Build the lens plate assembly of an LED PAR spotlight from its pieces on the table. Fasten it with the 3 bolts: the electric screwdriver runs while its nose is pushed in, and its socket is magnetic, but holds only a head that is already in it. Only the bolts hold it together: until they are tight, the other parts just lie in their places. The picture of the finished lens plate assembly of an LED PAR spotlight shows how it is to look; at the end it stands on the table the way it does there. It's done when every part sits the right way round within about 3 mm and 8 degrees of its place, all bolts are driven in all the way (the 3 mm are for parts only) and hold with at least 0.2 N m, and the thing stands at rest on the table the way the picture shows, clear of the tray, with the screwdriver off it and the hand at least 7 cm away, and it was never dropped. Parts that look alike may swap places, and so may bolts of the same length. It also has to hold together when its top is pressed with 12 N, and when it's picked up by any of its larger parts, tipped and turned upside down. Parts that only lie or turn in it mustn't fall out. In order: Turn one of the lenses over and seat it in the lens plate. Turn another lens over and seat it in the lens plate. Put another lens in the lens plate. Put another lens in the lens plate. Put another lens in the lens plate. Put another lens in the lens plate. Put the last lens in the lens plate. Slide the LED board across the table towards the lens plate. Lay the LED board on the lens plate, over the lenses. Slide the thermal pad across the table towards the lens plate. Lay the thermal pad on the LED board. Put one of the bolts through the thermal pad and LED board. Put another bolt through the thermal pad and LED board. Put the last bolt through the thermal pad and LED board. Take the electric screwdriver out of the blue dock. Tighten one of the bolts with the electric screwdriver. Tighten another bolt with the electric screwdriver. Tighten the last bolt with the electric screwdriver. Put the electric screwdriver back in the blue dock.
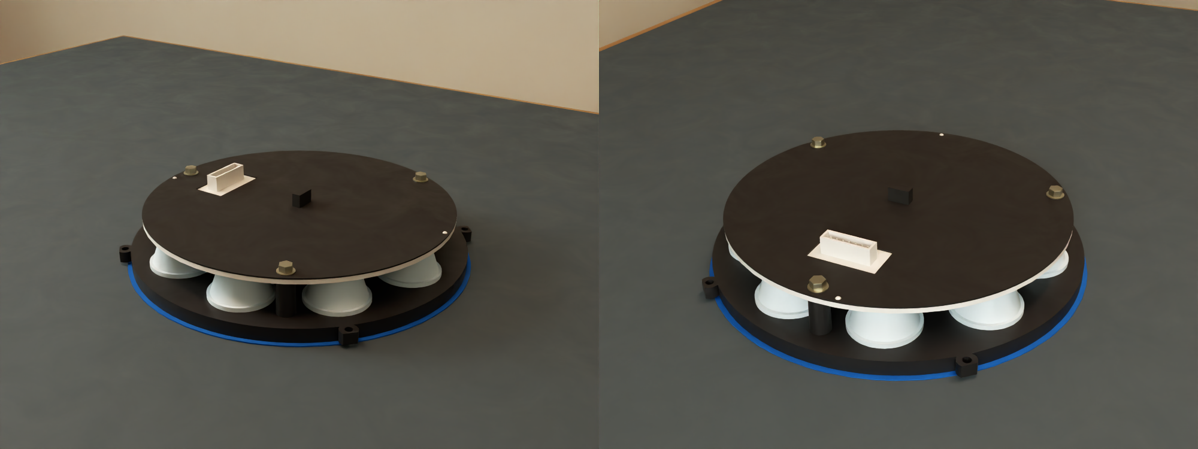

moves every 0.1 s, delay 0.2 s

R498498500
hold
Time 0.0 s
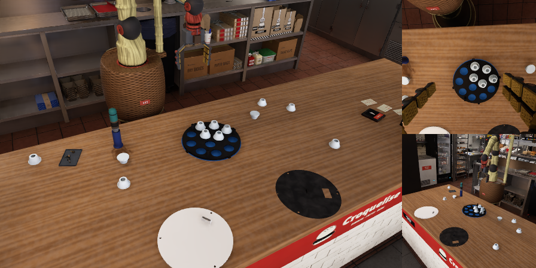C538 R497657584500600500588500547132e428536644

hold
R499499501
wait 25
R498501500
R498506500e502508498
R498511501e502515498
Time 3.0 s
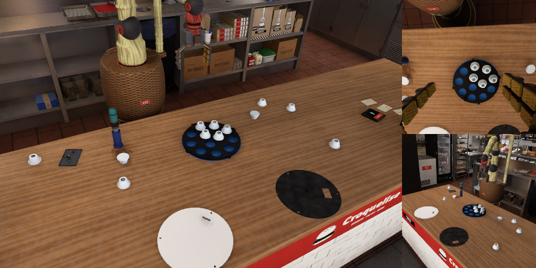C538 R497657584500600500588500547132e429536644

R498516501e502520499
R499520500e502523498
R499525500e502528498
R499528501e502532498
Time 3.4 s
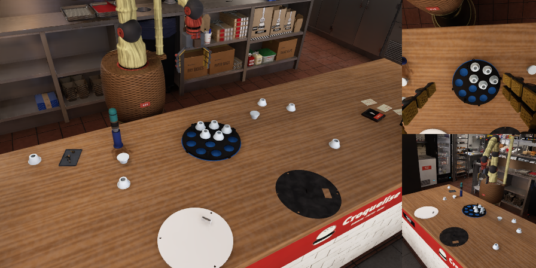C538 R497664584500600500588500547132e429543644

R499530501e501534499
R498534501e502536498
R498535500e502538498
R498536500e502539499
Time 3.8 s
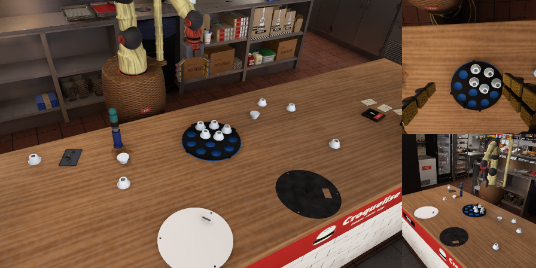C538 R497677584500600501588500547132e429557644

R499536500e501538499
R499535500e501537499
R499533500e501536499
R498530501e501533499
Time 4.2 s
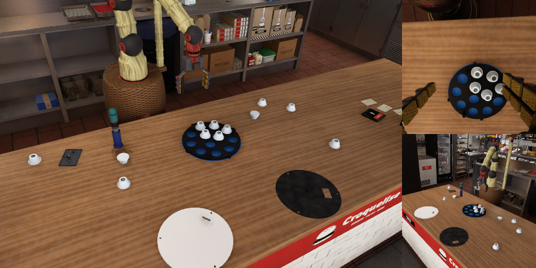C538 R497695584500600501588500547132e429573644

R498527501e501529499
R499523500e501526499
R499519500e502522499
R499514500e501517499
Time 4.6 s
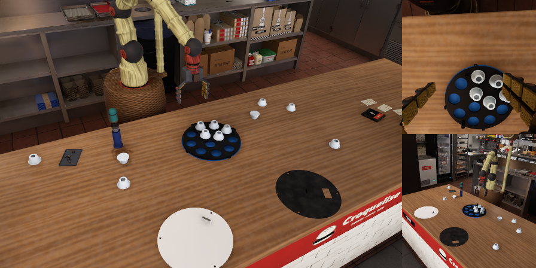C538 R497706584500600501588500547132e429586644

R499509501
R499504501
R499500500
hold
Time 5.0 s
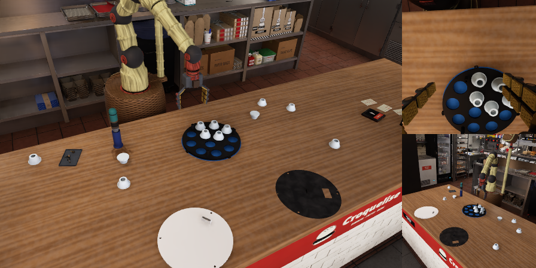C538 R497712584500600500588500547132e429590644

hold
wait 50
R499498500500500500460
R499496500500500500460
R499493500500500500460
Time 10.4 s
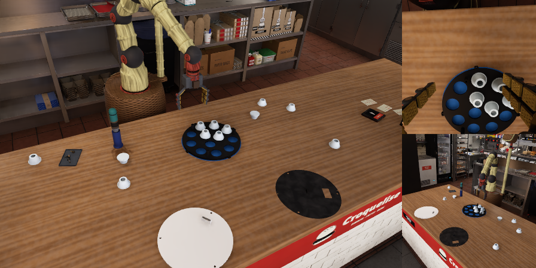C538 R497712584500600500588500547132e429590644

R502489501501501500500
R507486502503502501500
R516487504507504503500
R527492506511507505500
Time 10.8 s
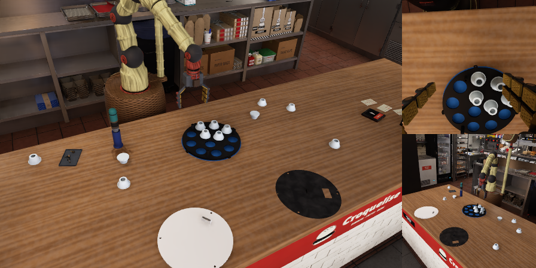C538 R498708584499600502589500545132e429590644

R538499509515509507460
R544505513518511508460
R546508513519512507460
R545507512519512506466
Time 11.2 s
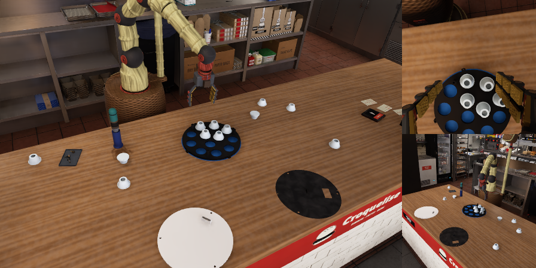C538 R514708587492597523594500534102e446595632

R543507512520512505500
R542509513520512503500
R541510513520512502500
R541509513520512502500
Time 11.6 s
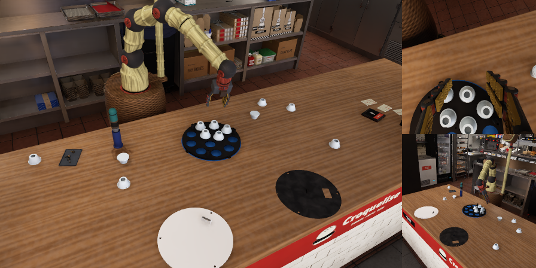C538 R533712591491586550599500517067e464609617

R542510513520512501500
R543512513520513500500
R542513513521513500500
R541513513521513499500
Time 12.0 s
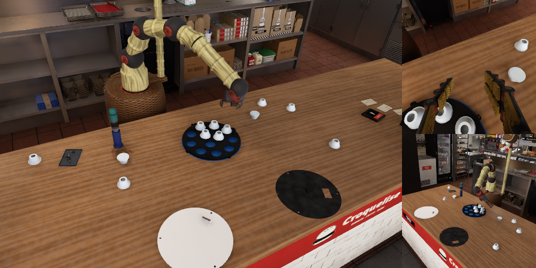C538 R552716596500569573600500500068e477626606

R541514513521513498500
R542515513520513497500
R540516512519512496500
R537514511517511496500
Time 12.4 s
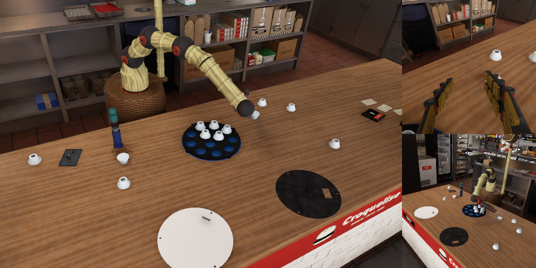C538 R570723600515545588599500484068e486645599

R528511509513509497500
R518507507509507497500
R508503504505505498500
R502500502
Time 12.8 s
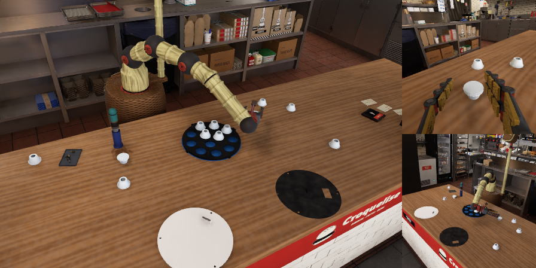C538 R583728603526527593596500472068e491660597

hold
hold
hold
hold
hold
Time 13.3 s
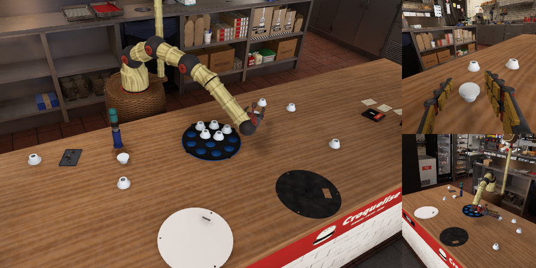C538 R584729603529525592595500470068e491660597

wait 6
R498498501
R498500502
R499502504
R500505506
R500509508
R500512509
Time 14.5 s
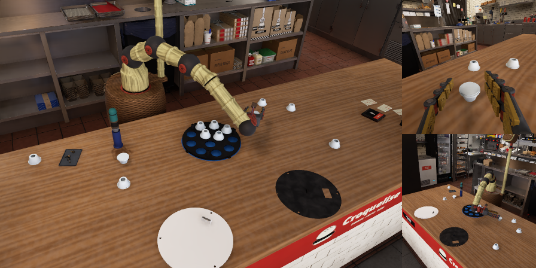C538 R584730604529525592595500470068e491661597

R499512509501500499500
R499508507
R499505505500500500500
R499502504
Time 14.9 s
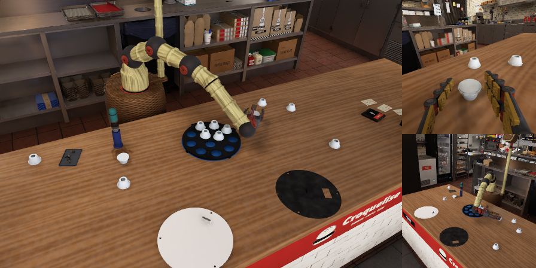C538 R584736608529524593595500470068e492664598

R499501503
hold
hold
R498498501500500500480
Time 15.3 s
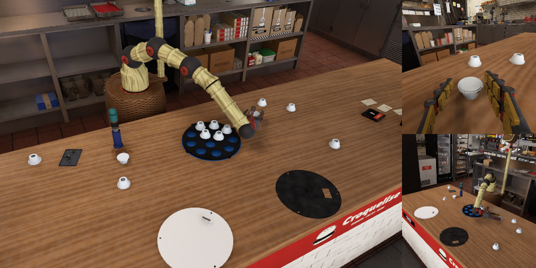C538 R585737609529524593596500470068e493665599

hold
hold
R499498500
hold
hold
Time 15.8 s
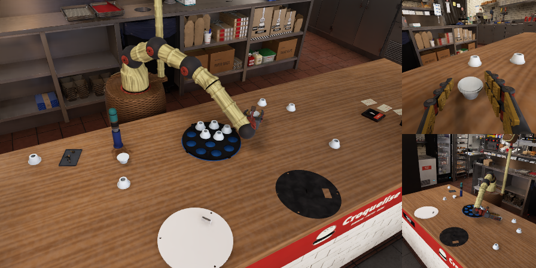C538 R585737609529524593596500470063e493665599

hold
hold
R498498501500500500492
hold
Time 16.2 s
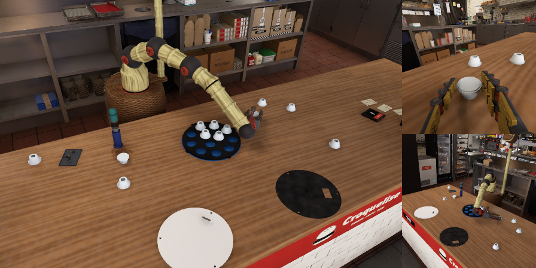C538 R585737609529524593596500470054e493665599

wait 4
R499498500
hold
hold
hold
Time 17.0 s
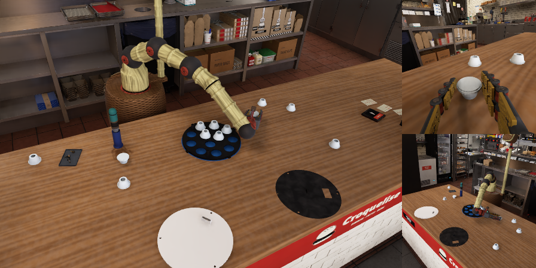C538 R585737609529524593596500470053e493665599

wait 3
R499495500
R499491500
R498486497497500500500
R497481492494500501500
R497480485488500503500
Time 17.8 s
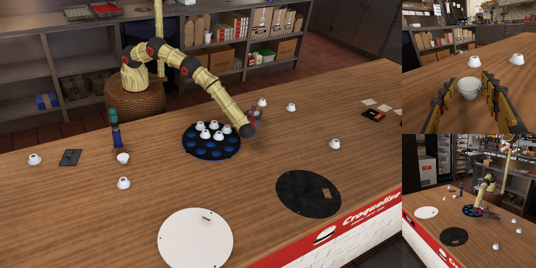C538 R585736609529524593595500470053e492662599

R496485479481500505500
R495490475476500506500e495476505
R494493474474499507500
R495495474474499507500
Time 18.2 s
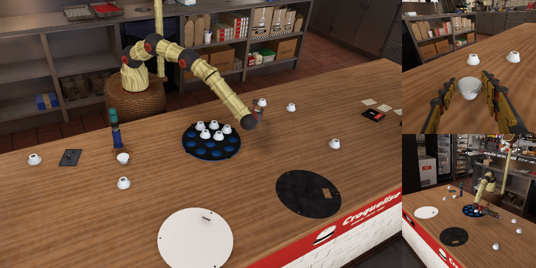C538 R584730601527544586595500470053e489650600

R497493473473500506500
R497495472473500507500
R496496472473500507500
R496498472473500507500
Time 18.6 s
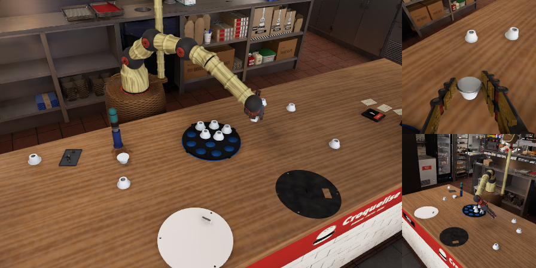C538 R581728588519578560595500470053e487638605

R496498473473500507500
R496498474473499507500
R496499476473499507500
R496500476473500507500
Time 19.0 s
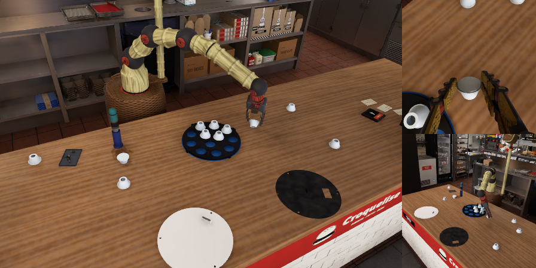C538 R580728578510594531595500470053e488631612

R496502475474500507500
R497504475474500507500
R497507475473500507500
R497508478474500506500
